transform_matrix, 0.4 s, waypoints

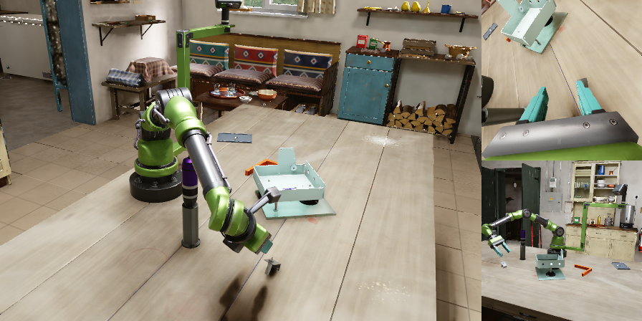R 421 -221 852, -1 73 -68, 94 -23 -26, 55. Camera 668 -895 1361, -36 84 -41, 91 41 4
matrix: 0.347 0.938 -0.012 0.421 0.643 -0.229 0.730 -0.221 0.682 -0.261 -0.683 0.852; gripper: 0.055

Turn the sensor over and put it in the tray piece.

matrix: 0.161 0.967 0.197 0.447 0.591 -0.255 0.765 -0.237 0.790 -0.006 -0.613 0.809; gripper: 0.052
